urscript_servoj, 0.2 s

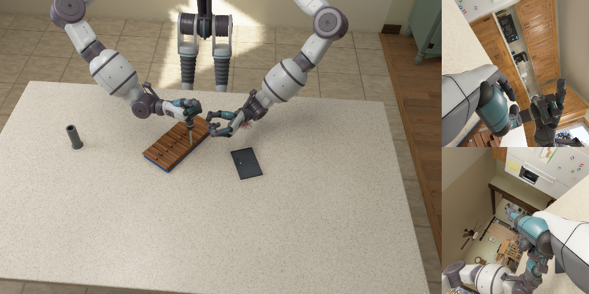R joints 87 34 -126 90 -123 -50 -71, 590 73 263, -45 88 13, 89 46 2, 0, tips 86 116 98, 32 46 83, 7 43 73. L joints 77 45 -125 95 -91 -56 -98, 629 74 181, 14 -97 19, -99 -13 8, 1, tips 24 -42 133, 27 -74 136, 8 -54 92. Torso joints 560. Base. Camera 1721 210 1376, -63 -4 -77, -8 100 1
servoj([1.5229, 0.5863, -2.1914, 1.5714, -2.1506, -0.8695, -1.2394]) # right
rq_move(255) # right
set_thumb([0.086, 0.116, 0.098]) # right
set_index([0.032, 0.046, 0.083]) # right
set_middle([0.007, 0.043, 0.073]) # right
servoj([1.3474, 0.7827, -2.1849, 1.6530, -1.5820, -0.9737, -1.7156]) # left
rq_move(252) # left
set_thumb([0.024, -0.042, 0.133]) # left
set_index([0.027, -0.074, 0.136]) # left
set_middle([0.008, -0.054, 0.092]) # left
set_torso([0.560])
set_base([0.000, 0.000, 0.0000])

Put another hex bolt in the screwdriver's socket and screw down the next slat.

servoj([1.5237, 0.5860, -2.1928, 1.5711, -2.1526, -0.8653, -1.2421]) # right
set_thumb([0.083, 0.118, 0.098]) # right
set_index([0.031, 0.048, 0.080]) # right
set_middle([0.007, 0.047, 0.069]) # right
set_index([0.027, -0.073, 0.136]) # left
set_middle([0.009, -0.054, 0.092]) # left
set_base([0.000, 0.000, 0.0002])
